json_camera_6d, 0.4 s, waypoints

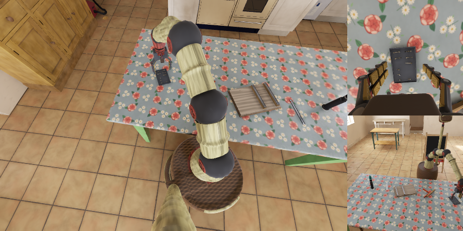R -87 -350 1024, 0 40 92, 97 -23 10, 106. Base. Camera 1622, 0 -40 -92
{"arm": {"position": [-0.087, -0.350, 1.024], "rotation": [-0.248, -0.889, 0.385, 0.969, -0.228, 0.098], "gripper": 0.106}, "base": [0.000, 0.000, 0.000]}

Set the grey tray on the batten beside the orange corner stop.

{"arm": {"position": [-0.095, -0.350, 1.037], "rotation": [-0.275, -0.886, 0.374, 0.961, -0.251, 0.112], "gripper": 0.106}, "base": [0.000, 0.001, 0.000]}
